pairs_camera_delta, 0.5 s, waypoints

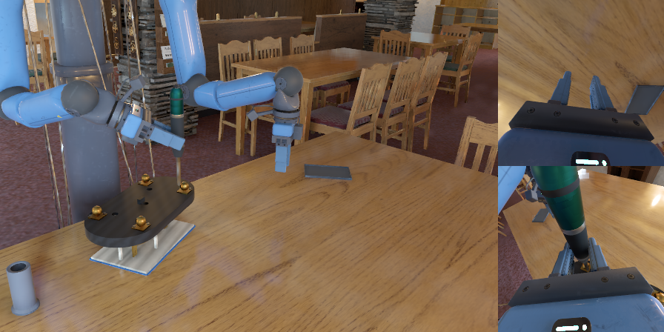R -162 -59 1022, 86 37 34, 19 38 -91, 30. L 90 -5 1215, -4 93 37, 25 -35 90, 37. Base. Camera 573, 3 -92 -38

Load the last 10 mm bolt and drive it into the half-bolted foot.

R: position x=-1 y=+7 z=+2 rotation rx=+0.1 ry=+0.1 rz=-0.1 grip=-29 | L: position x=+0 y=+0 z=+0 | base forward=+0 left=+0 turn_left=+0.0
